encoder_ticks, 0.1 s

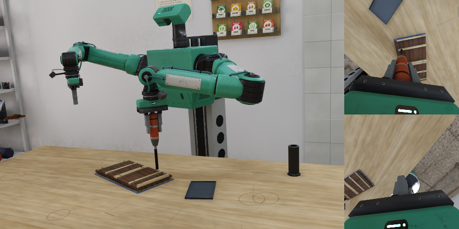R joints 122 56 -115 113 -74 85 77, 520 -291 273, 0 0 -100, -41 -91 0, 0. L joints 75 56 -69 114 86 -101 121, 525 280 201, 0 -1 -100, 90 -43 1, 34. Torso joints 593. Base. Camera 1435 1323 528, -68 -70 -19, -70 71 -8
3433,2686,735,3338,1210,3016,2926,0,2903,2689,1268,3350,3025,899,3424,34,593,0,0,2048

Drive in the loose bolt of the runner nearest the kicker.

3433,2687,735,3339,1210,3016,2926,0,2896,2689,1266,3352,3018,906,3424,0,593,0,0,2048
